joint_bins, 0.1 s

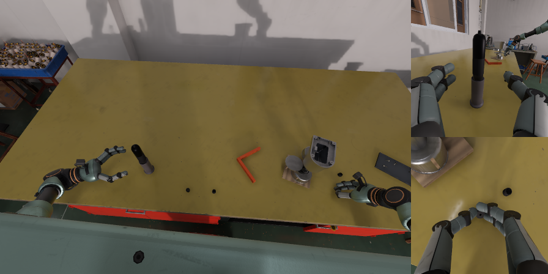R joints -15 49 73 74 -42 30, 412 -540 28, 45 13 -88, 51 -85 14, 4, tips 0 -12 145, 12 2 144, -12 14 148. L joints 2 36 40 132 -98 -37, 395 362 142, 41 -91 3, -91 -41 0, 89, tips 0 54 146, 12 -53 147, -12 -52 147. Torso joints 811. Base. Camera 120 6 799, 54 5 -84, 10 -100 0

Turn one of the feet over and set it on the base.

122 128 125 160 141 102 0 128 128 128 128 128 128 128 128 128 127 128 129 128 128 128 181 128 128 128 128 128 128 128 128 128 128 128 128 128
